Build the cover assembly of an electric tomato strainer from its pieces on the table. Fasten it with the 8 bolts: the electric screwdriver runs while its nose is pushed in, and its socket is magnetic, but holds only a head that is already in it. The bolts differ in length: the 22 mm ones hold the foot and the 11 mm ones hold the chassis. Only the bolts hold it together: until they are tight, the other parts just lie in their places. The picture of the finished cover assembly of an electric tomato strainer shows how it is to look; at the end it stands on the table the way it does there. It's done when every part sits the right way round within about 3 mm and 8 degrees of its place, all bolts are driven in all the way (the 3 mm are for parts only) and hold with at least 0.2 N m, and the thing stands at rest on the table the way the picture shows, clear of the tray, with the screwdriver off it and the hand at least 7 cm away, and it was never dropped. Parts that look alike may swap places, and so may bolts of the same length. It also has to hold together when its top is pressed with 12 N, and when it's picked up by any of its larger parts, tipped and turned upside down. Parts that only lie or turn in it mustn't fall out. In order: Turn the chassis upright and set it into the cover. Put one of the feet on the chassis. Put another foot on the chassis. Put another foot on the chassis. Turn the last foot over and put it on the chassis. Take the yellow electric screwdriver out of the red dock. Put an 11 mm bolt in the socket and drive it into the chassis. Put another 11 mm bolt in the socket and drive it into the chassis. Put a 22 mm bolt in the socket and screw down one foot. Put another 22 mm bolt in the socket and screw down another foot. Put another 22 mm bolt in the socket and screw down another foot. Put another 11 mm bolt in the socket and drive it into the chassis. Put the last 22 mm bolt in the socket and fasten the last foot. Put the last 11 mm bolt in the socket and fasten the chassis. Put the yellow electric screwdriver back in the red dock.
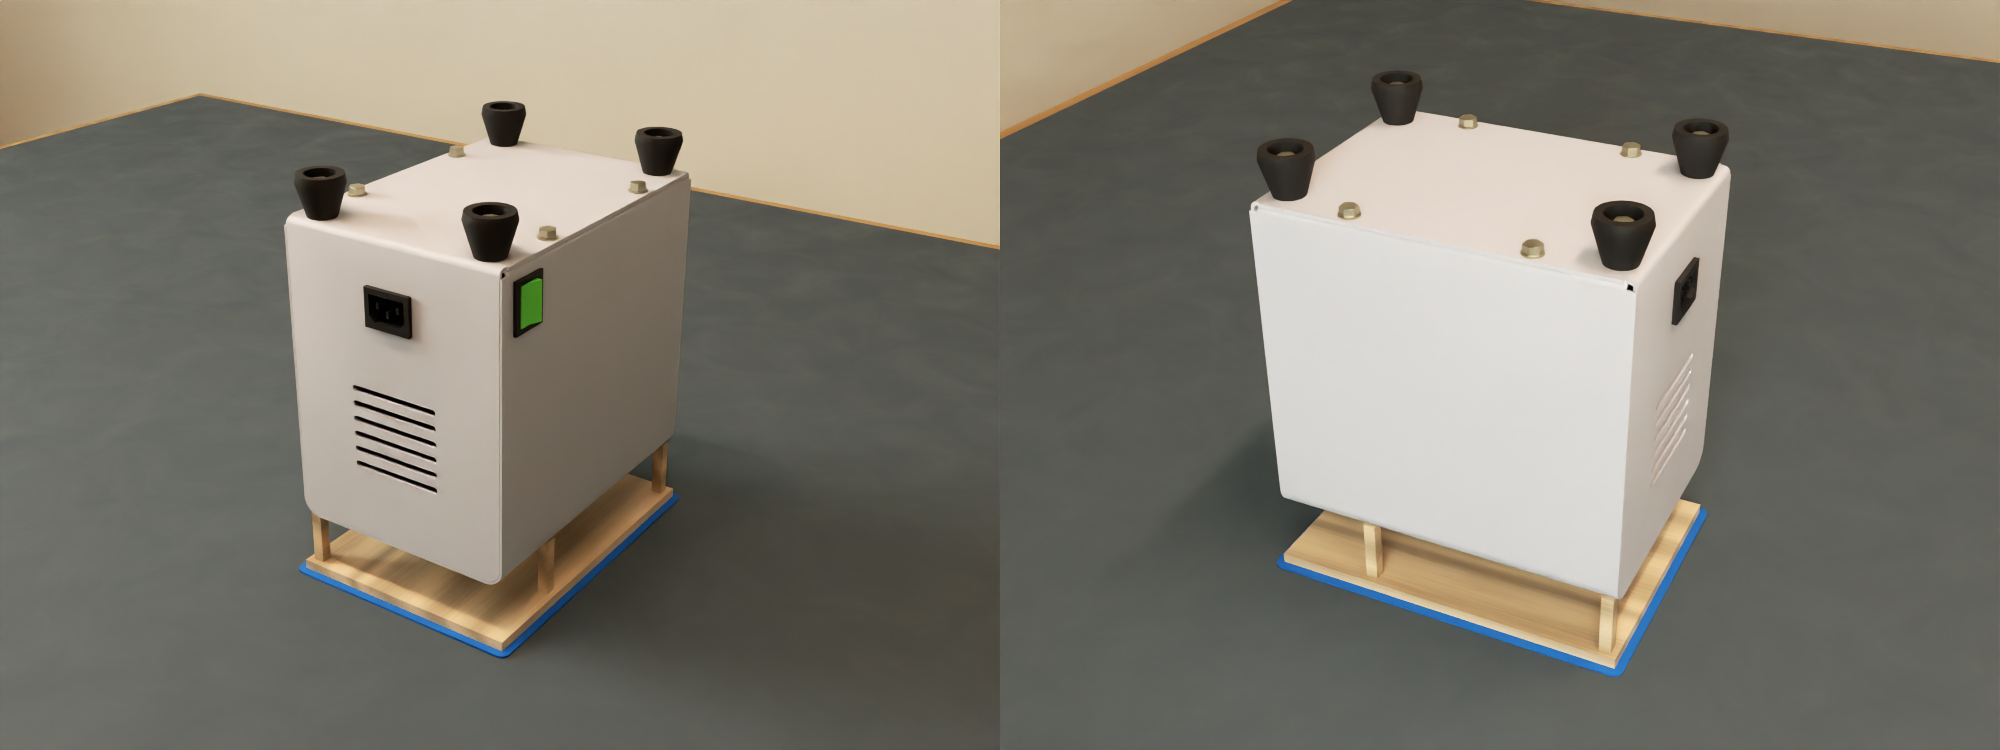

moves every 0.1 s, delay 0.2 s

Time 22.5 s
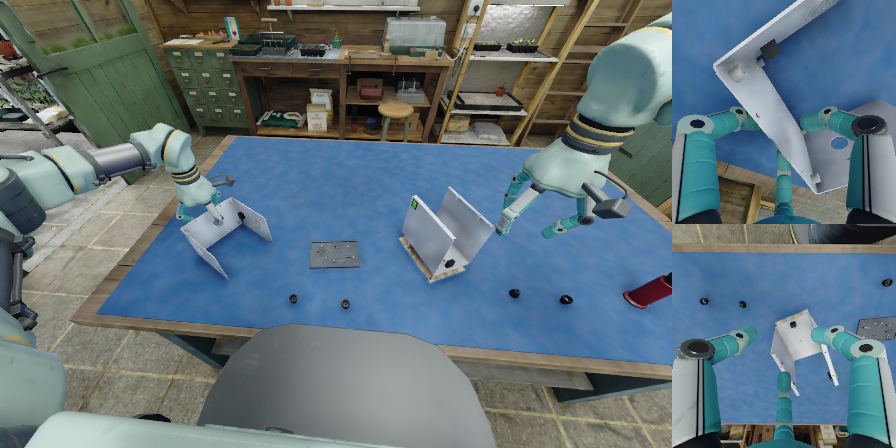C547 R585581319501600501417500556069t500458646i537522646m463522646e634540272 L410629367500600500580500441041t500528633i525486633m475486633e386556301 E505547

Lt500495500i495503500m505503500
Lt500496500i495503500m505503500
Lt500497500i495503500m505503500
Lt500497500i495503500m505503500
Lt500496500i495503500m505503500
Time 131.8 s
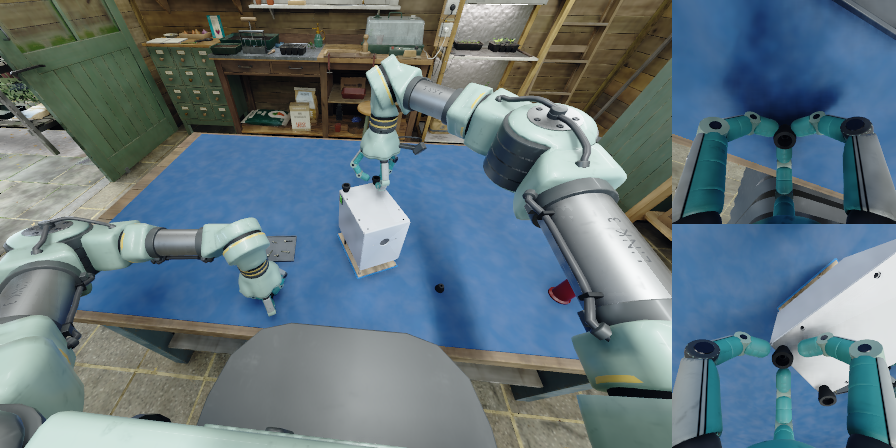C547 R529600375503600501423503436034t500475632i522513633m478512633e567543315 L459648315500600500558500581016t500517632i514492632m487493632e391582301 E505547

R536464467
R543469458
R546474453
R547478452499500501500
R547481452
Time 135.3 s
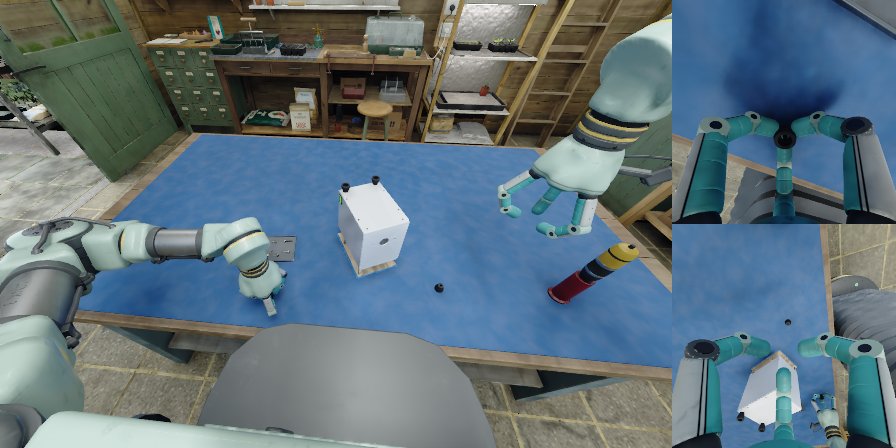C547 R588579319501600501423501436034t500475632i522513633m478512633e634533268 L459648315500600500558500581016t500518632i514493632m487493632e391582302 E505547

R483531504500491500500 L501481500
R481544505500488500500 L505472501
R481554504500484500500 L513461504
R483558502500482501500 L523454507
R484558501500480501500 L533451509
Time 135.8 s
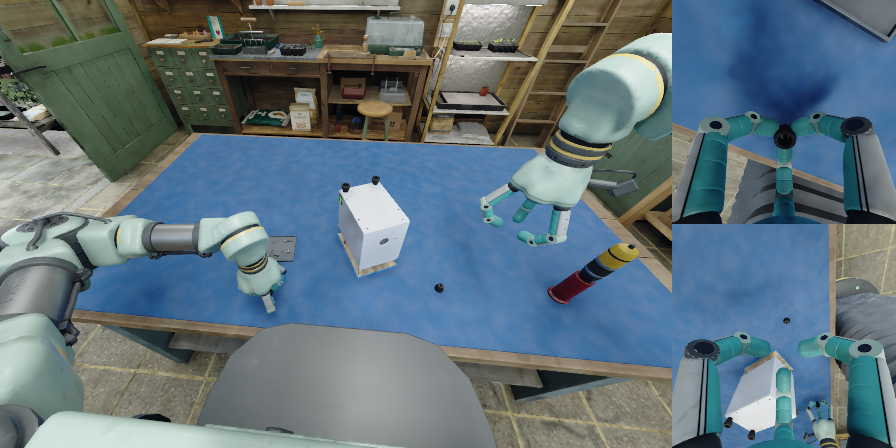C547 R583588320501600501429501430034t500475632i522513633m478512633e633537272 L459643315500600500558500581016t500518632i514493632m487493632e391579303 E505547

R485558500500480501500 L540451510
R485557501501480500500 L544452512
R486556501501482500500 L546453514
R486553501501485500500 L547454515m504503498
R488548500500489500500 L548455514
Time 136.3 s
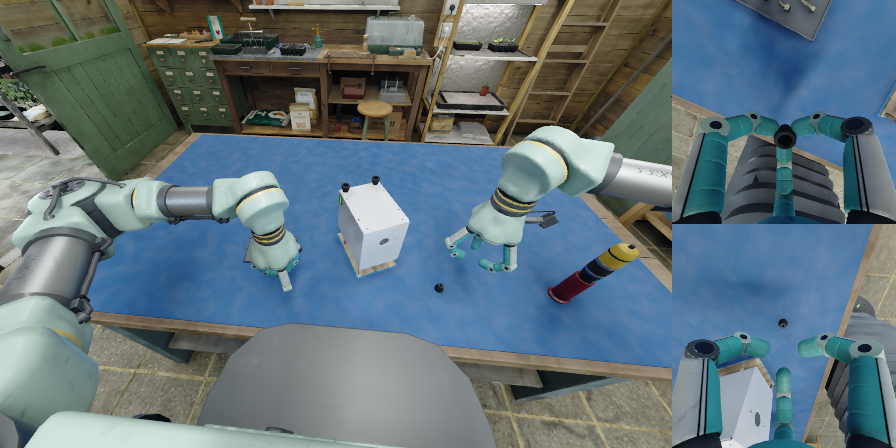C547 R576613322500600500451500413034t500475632i522513633m478512633e631549278 L472624319500600500558500581016t500518632i514493632m487493632e403569314 E505547

R492540499500493500500 L550458514
R495530499 L552460515e554475516
R498520499 L553461516
R499512500 L553463518
R499504500 L551467517
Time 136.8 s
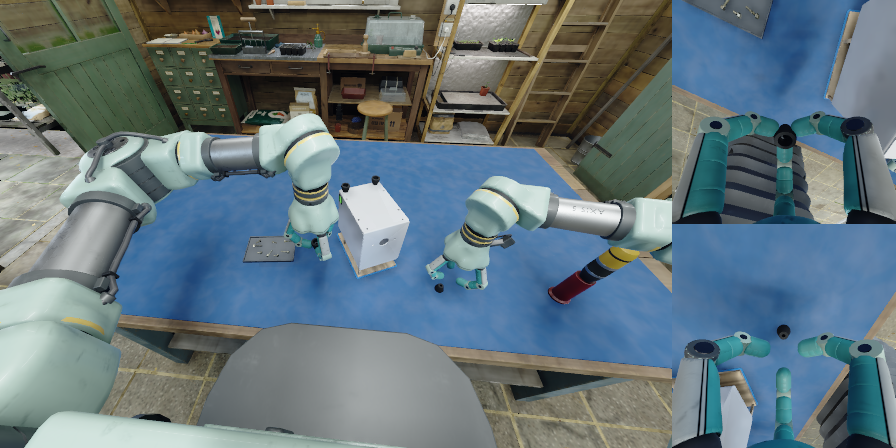C547 R572633322500600500466500406034t500475632i522513633m478512633e628560283 L493606326499600500558501581016t500518632i514493632m487493632e425556323 E505547

L547474515
L538485511
L529494508
L518501505
L510503502
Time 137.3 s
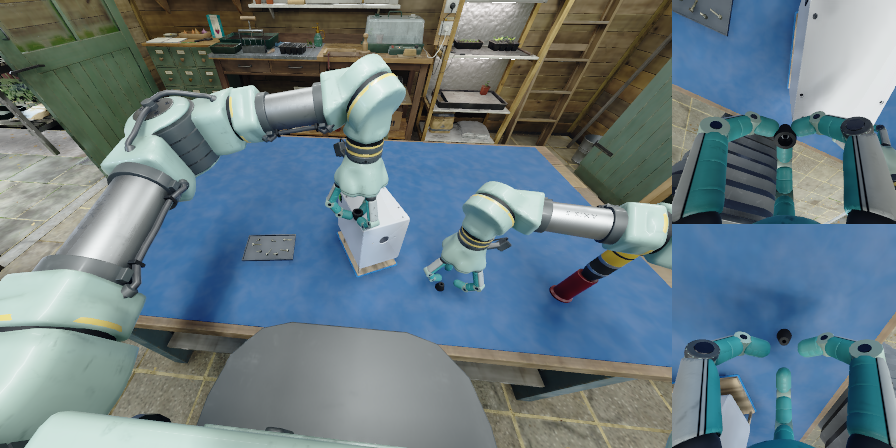C547 R571635322500600501466501406034t500475632i522513633m478512633e628561283 L514592333499600499558501581016t500518632i514493632m487493632e446545325 E505547

L504502501
hold
hold
hold
L499499498
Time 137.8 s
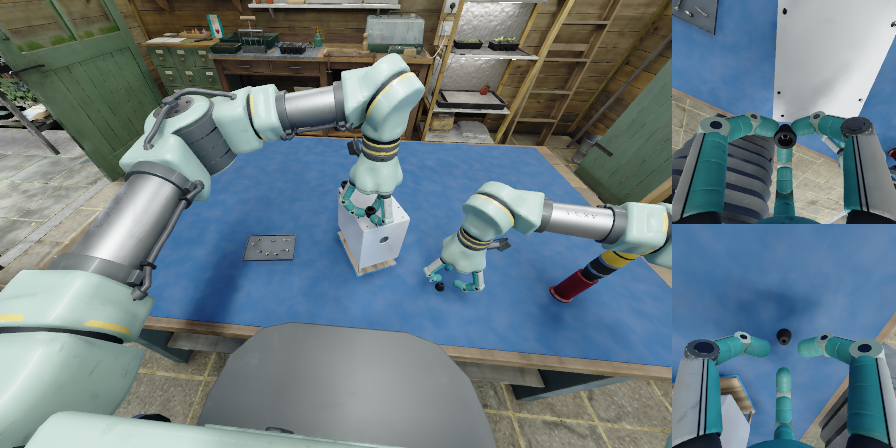C547 R571634322500600501466501406034t500475632i522513633m478512633e628561283 L520593335499600500558501581016t500518632i514493632m487493632e451545325 E505547

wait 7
Lt500497498
hold
hold
hold
hold
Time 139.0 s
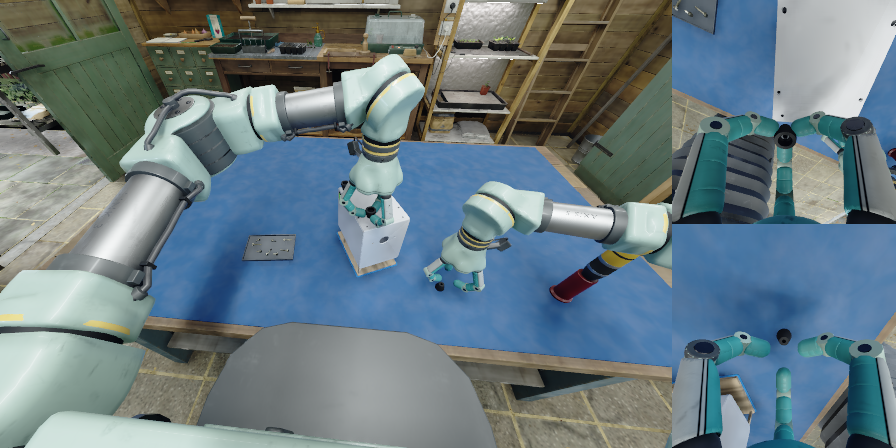C547 R571634322500600501466501406034t500475632i522513633m478512633e628561283 L520593335500600500558500581016t500517632i514493632m487493632e451545325 E505547

R499499499 L499499499
R499502499 L499502499
R499506499 L499506498
R499514499 L498511497500500501500
R498521499 L497515496
R498524499 L497516496501500501500
R498522499 L498514497
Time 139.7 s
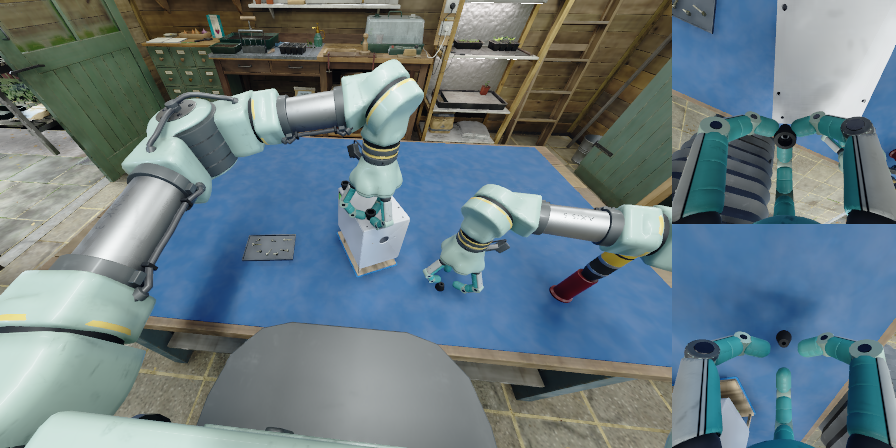C547 R571637322500600500466501406034t500475632i522513633m478512633e628562283 L520595334499600500558501581016t500517631i514493632m487493632e451546326 E505547

R498516500 L498510498
R499510500 L499505499
L499502499
Rt500505501i496498500m504498500 Lt500498499i497502498m503502498
Ri496497500m505498500 Lt500499500i499501500m501501500
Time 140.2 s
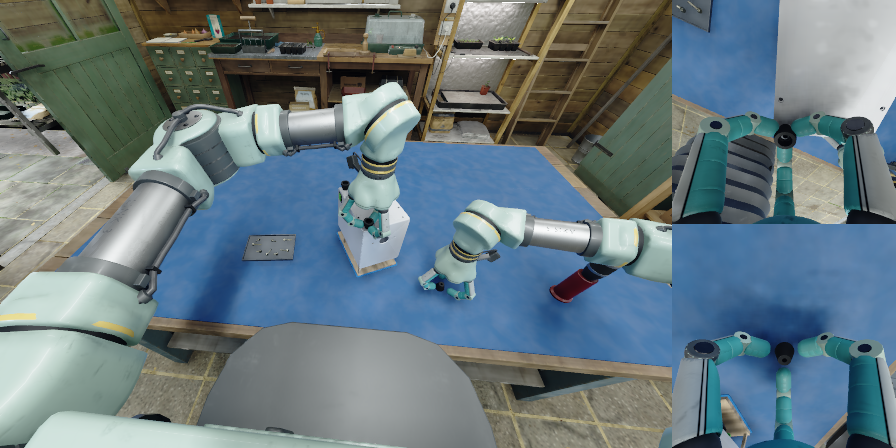C547 R571645322500600500466500406034t500475632i522513633m478512633e626567284 L519601334498600501558501581016t500517631i514493632m487493632e451550326 E505547

Rt500505501i495497500m505498500 Lt500501500i501500500m499500500
Rt500504500i495497500m505497500 Lt500503500i502498500m498498500
Ri495497500m505497500 Lt500504500i503498500m496498500
Rt500503500i495497500m505497500 Lt500505500i504497500m496497500
Rt500504500i495497500m505497500 Lt500505500i506496500m493496500
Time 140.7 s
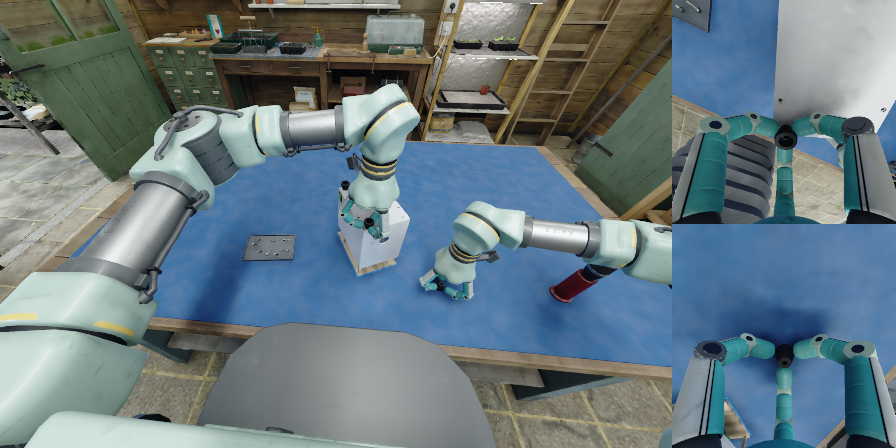C547 R571646322500600501466501406023t500481633i517510633m483510633e627567284 L519601334498600501558501581017t500519632i515493632m486493632e451550326 E505547

Rt500504500i499500500m501500500 Lt500504501
Rt500505499m500500499 Lt500502501m496497501
Rt500501498i496498497m504498497 Li502498501
Rt500502497i493496495m507496495
Rt500502497i492495495m508495495 Lm500499500
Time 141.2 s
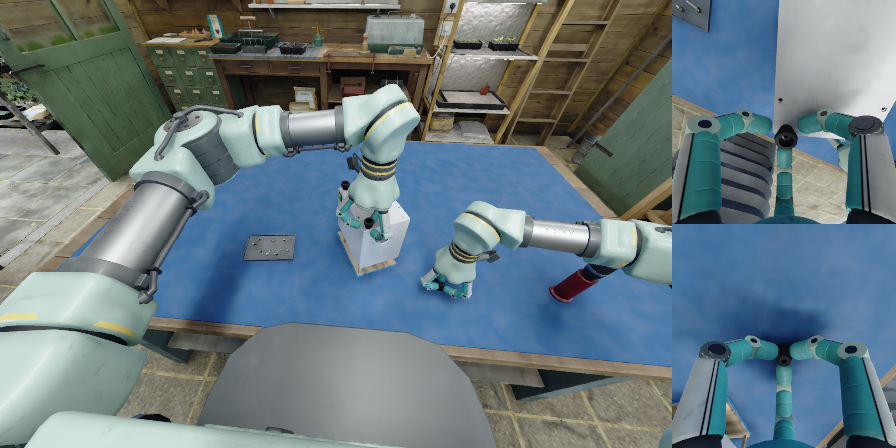C547 R571646322500600501466501406016t500485634i514508634m486508634e627567284 L519601334498600501558501581032t500525632i521488632m479488632e451550326 E505547

hold
Rm508497496
L498498499
Rt500504498 L498494499
L498488499t500501501
L498478499500500499500
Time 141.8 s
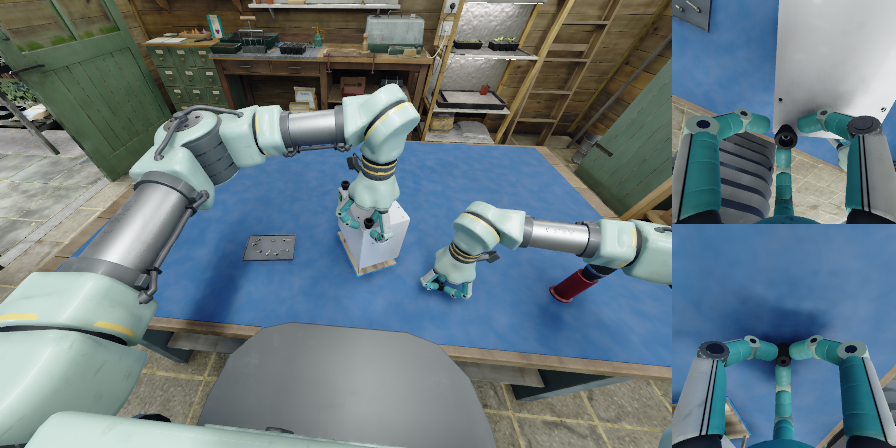C547 R571646322500600501466501406015t500484633i514507633m486507633e627567284 L519601334498600501558501581033t500525632i521487633m479487633e451550326 E505547

L497469499500499495500
L491466498498497484500t500500499
L485468498496495471500
L479473498495494462500e431553496
Ri492497495e500500500 L476477498494493458500
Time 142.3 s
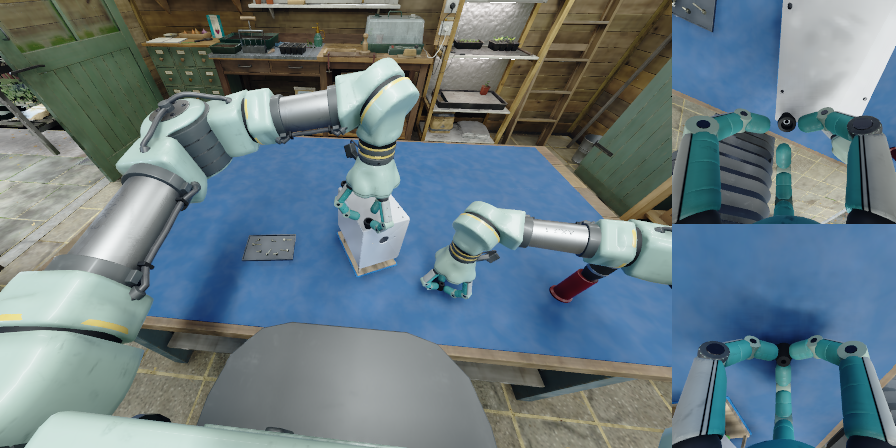C547 R571646322500600501466501406015t500484633i514507633m486507633e626567284 L518592334504600500557497582034t500526633i522487633m479487633e447546326 E505547

L476481498493493457500
L477482498492494457500e444579473
L477487497491494457500
L477489497490495457500
L477489497490496457500
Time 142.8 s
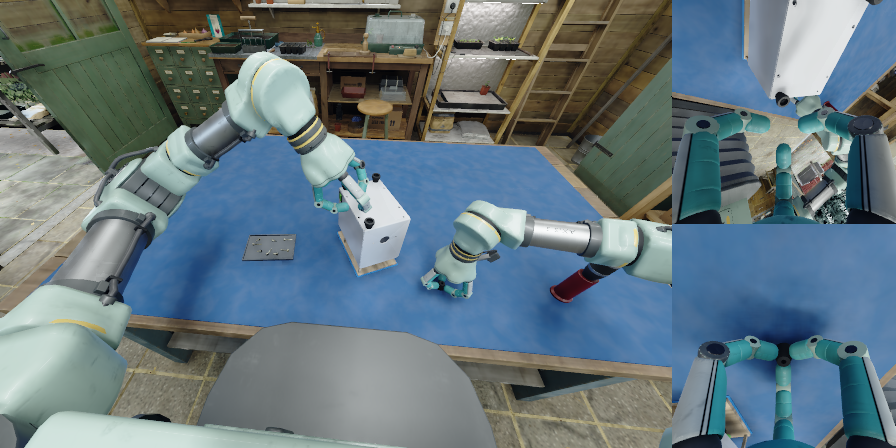C547 R571645322500600501466501406015t500484633i514507633m486507634e627567284 L513583333554584496543477587034t500525632i522487633m479487633e420571321 E505547

L476490497489497457500
Rm508498495 L474490496489497457500
L473491496489498459500
L480495495491499468500
Rt500503498 L489500496494500479500
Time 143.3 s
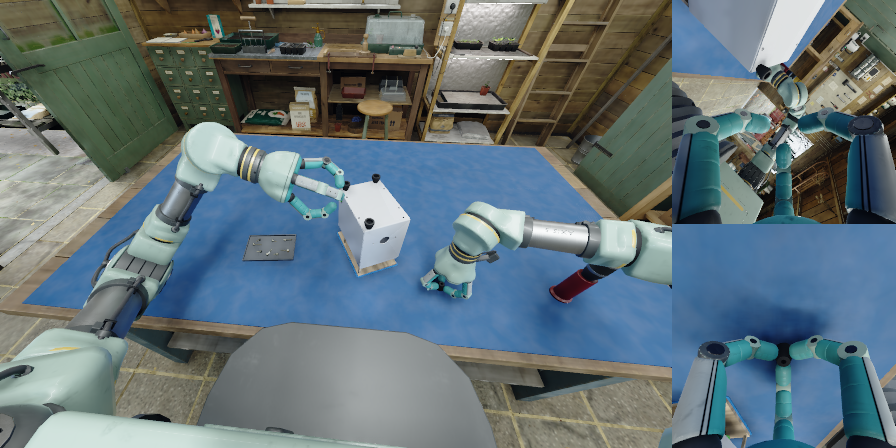C547 R571646322500600501466501406015t500484633i514507633m486507633e627567284 L503577332595530491518470594034t500525632i522487633m479487633e408605302 E505547

L497502497
R500499499 L500501498499500496500
hold
hold
hold
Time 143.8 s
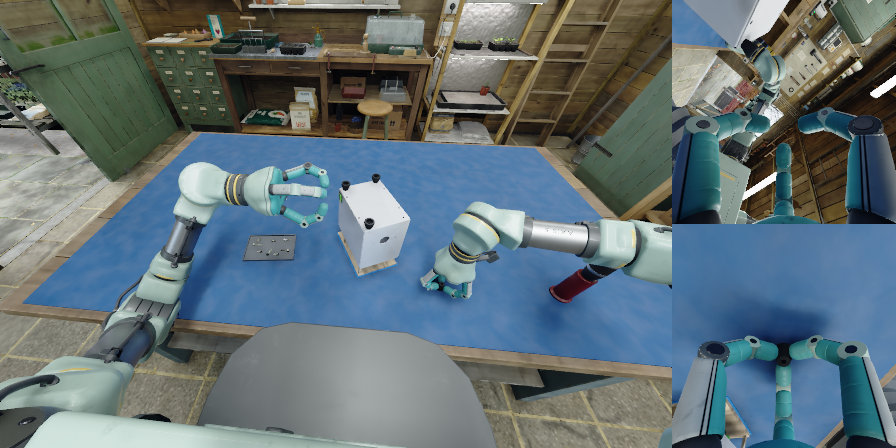C547 R571646322500600501466501406015t500484633i514507633m486507633e627567284 L498575331600500491508474596034t500525632i522487633m479487633e410620290 E505547

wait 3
L500499499
R500498499
R499494499
R499487499
R497477500501500501500i492498495
R495466501501501503500
R490454502501503509500
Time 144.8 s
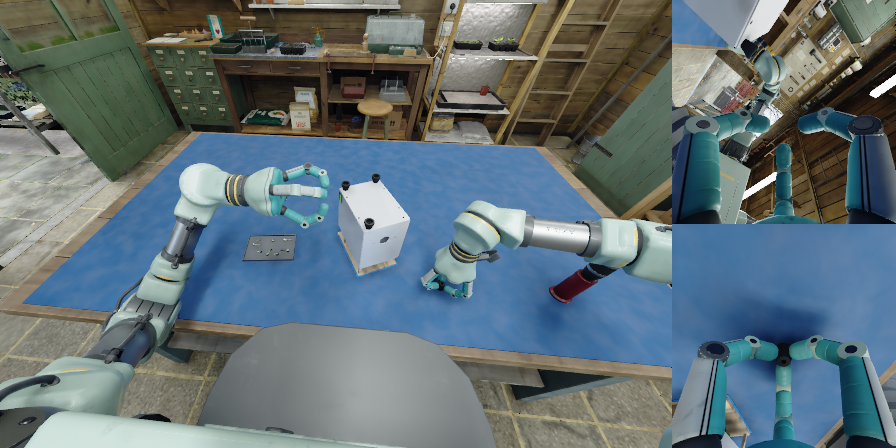C547 R571645322500600501466501406015t500484633i514507633m486507633e627567284 L498575330600500491508474596034t500525632i522487633m479487633e410620290 E505547

R483445503501505517500
R476440503500508525500
R470440504500510532500
R467443504499511537500
R465446504498511540500
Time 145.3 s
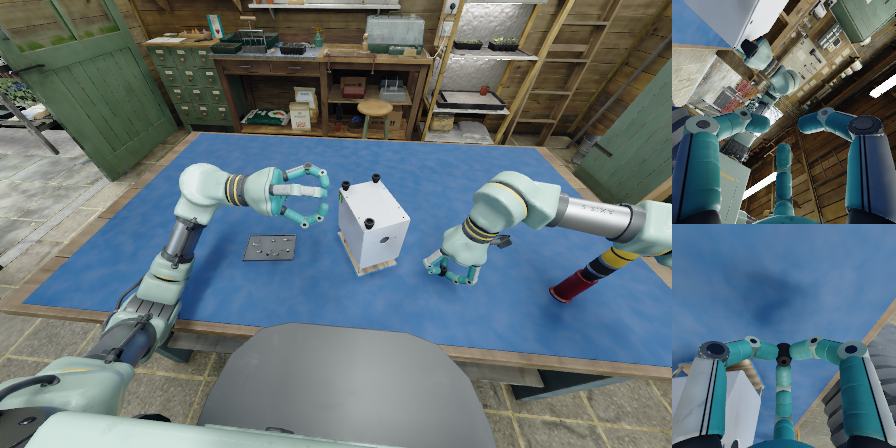C547 R566626323484599502461496408015t500484633i514507633m486507633e631561280 L498575330600500491508474596034t500525632i522487633m479487633e410620290 E505547

R465448503497511541500
R463451504495511542500
R461455505494510543500i492497495
R457459506493509543500e497531496
R453461507492508543500t500502499 Le504502501
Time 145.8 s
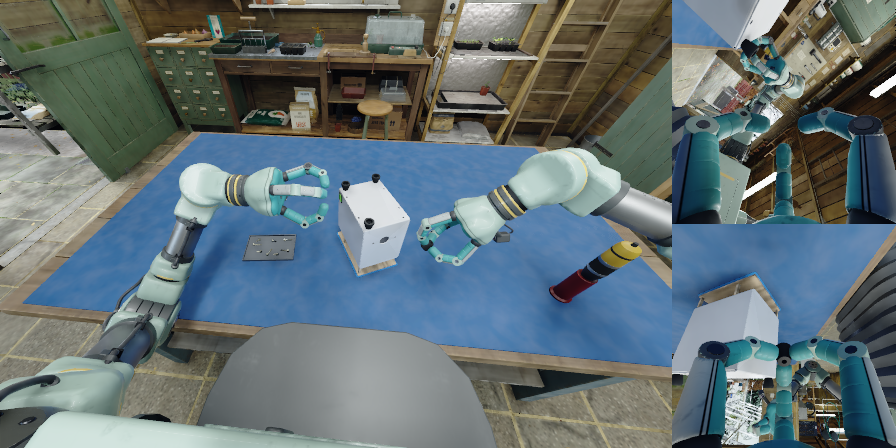C547 R549603325435576505457469415014t500484632i513507633m487508633e636566271 L498575330600500491508474596034t500525632i522487633m479487633e410620290 E505547

R449463507492506541500
R447465506492504539500
R446468506492503534500
R447473505494502527500
R451478504496501519500
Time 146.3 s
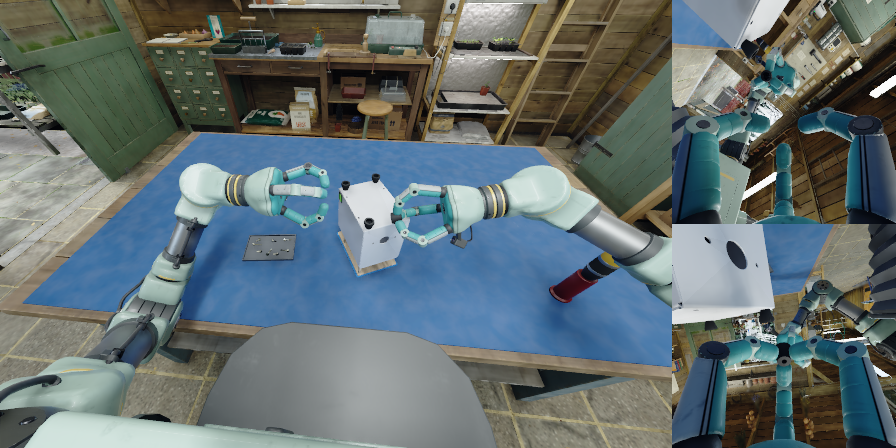C547 R529585328404527508477439424014t500484632i513507633m487508633e632581272 L498575331600500491508474596034t500525632i522487633m479487633e411620290 E505547

R459483502498501511500
R469488501
R479492500
R487495499500500501500
R494497499
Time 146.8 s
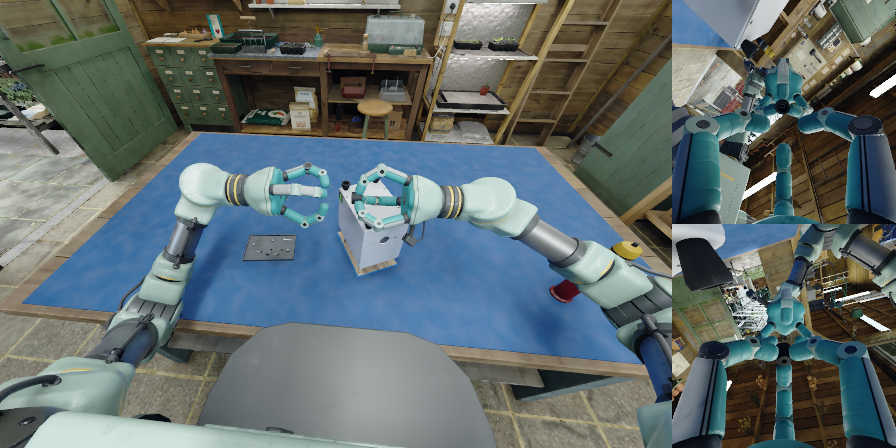C547 R510576330400501509493430429014t500484632i513507633m487508633e622591281 L498575330600500491508474596034t500525632i522487633m479487633e411620290 E505547

hold
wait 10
L501499499
L503499499
L507499499
L512499499
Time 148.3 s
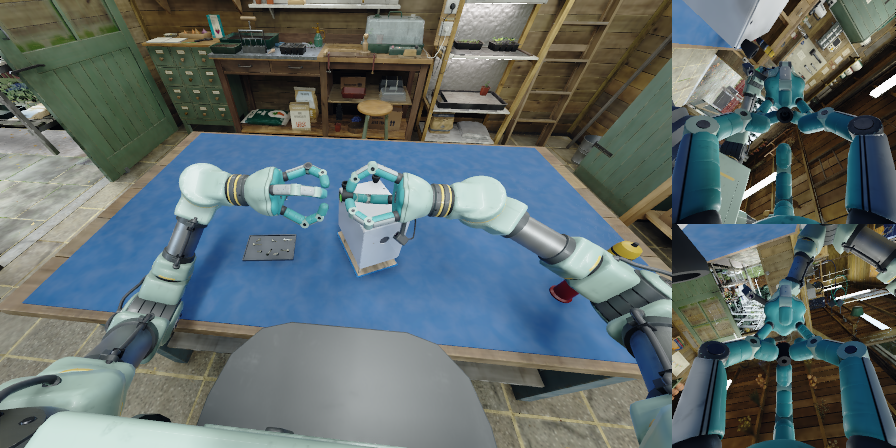C547 R507575330400500509494430429014t500484632i513507633m487508633e620591283 L498575330600500491508474596034t500525632i522487633m479487633e411620290 E505547

L517499498
L520498497
Rm507497496 L520498497
L517498497
L513499498
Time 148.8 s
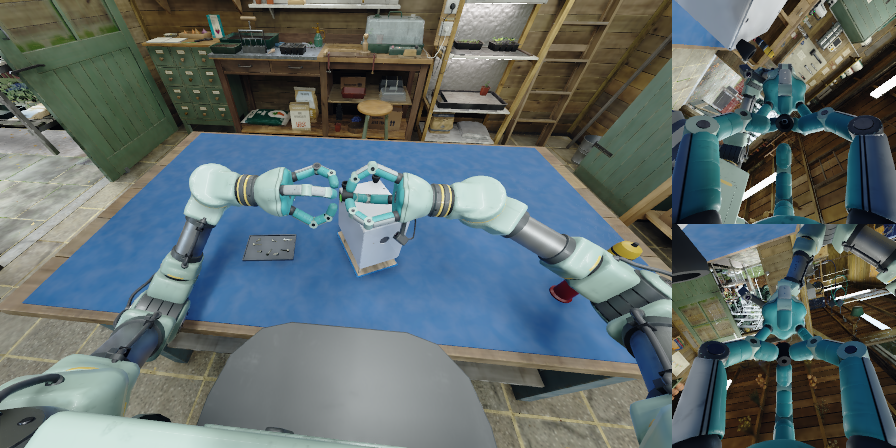C547 R507575330400500509494430429014t500484632i513507633m487508633e620591283 L504575330600500491508474596034t500525632i522487633m479487633e414621292 E505547

L508499498
L505500498
hold
hold
hold
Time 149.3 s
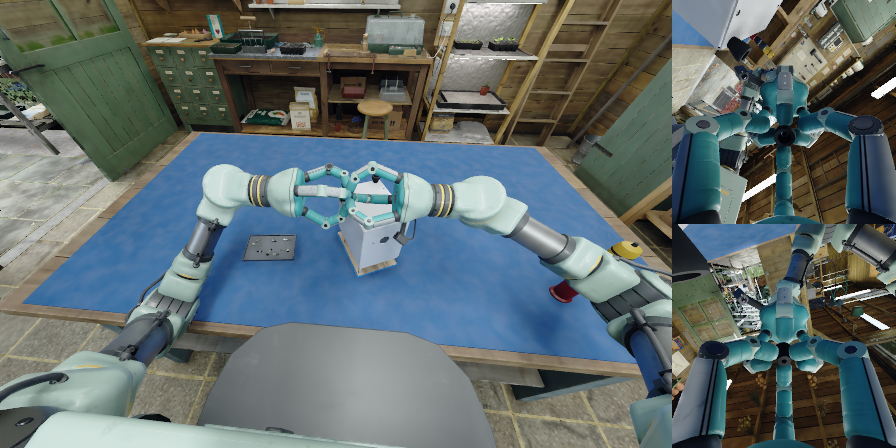C547 R507575330400500509494430429014t500484632i513507633m487508633e620591283 L509575330600500491508474596034t500525632i522487633m479487633e418621293 E505547

Lt500495501i496503500m504503500
hold
Li495503500m504503500
Lt500496500i495503500m505503500
Li495503500m505503500
Lt500496500i495503500m505503500
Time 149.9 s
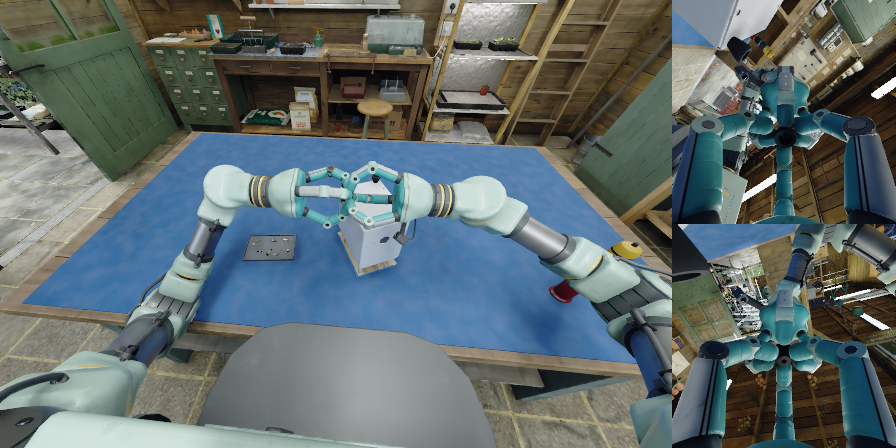C547 R507575330400500509494430429014t500484632i513507633m487508633e620591283 L509576330600500491508474596025t500521633i518490633m482490633e418621293 E505547

Lt500501500i495503500m505503500
Lt500499498i498501498m502501498
Lt500497497i495502496m505503496
hold
Li496502497
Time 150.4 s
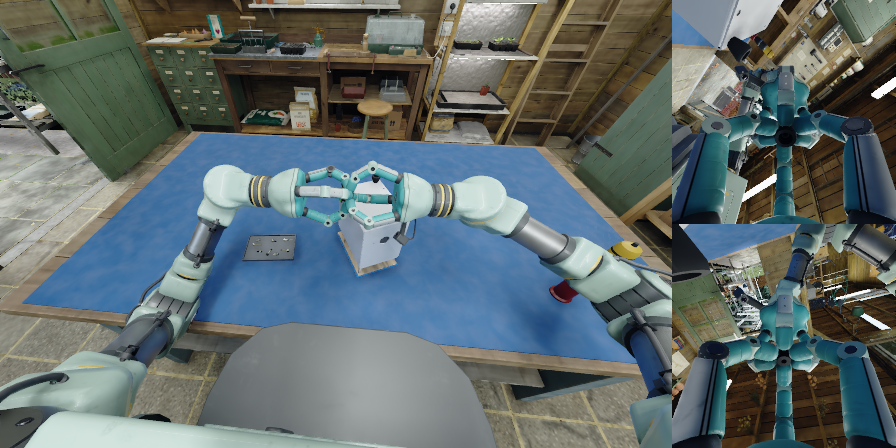C547 R507575330400500509494430429014t500484632i513507633m487507633e620591283 L509576330600500491508474596018t500520633i514492634m486492634e418621293 E505547

Lm504502497
hold
hold
hold
hold
hold
hold
Li496503497
hold
hold
hold
hold
hold
hold
Lt500498499
hold
hold
hold
hold
Lm504503497
hold
hold
hold
hold
Rm507497496
hold
hold
hold
hold
hold
hold
Li497503497
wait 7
Rt500503498i493497496m507496495
hold
hold
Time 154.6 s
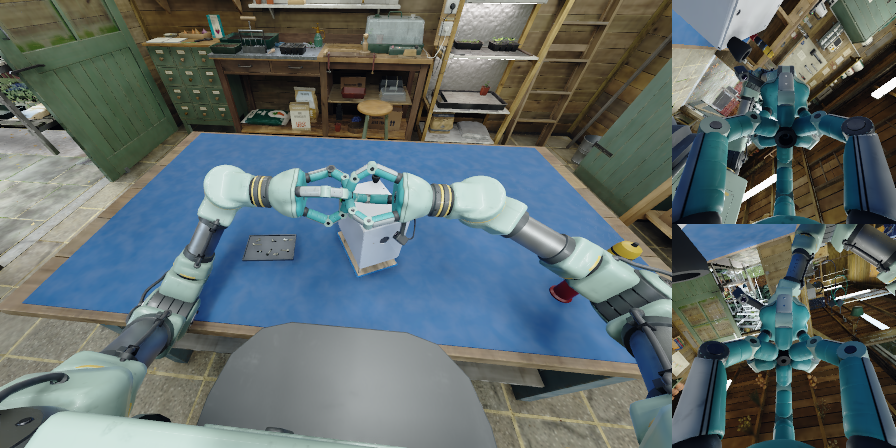C547 R507575330400500509494430429014t500484633i513507633m487507633e620591284 L509576330600500491508474596017t500519632i514493632m486493632e418621293 E505547

hold
Li496502498
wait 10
Ri494497496
Rt500501499i497499498m503498498
Rt500499500i501500500m499500500
Rt500498500i501501500m498501500
Rt500497500i503502500m497502500 Li496503498
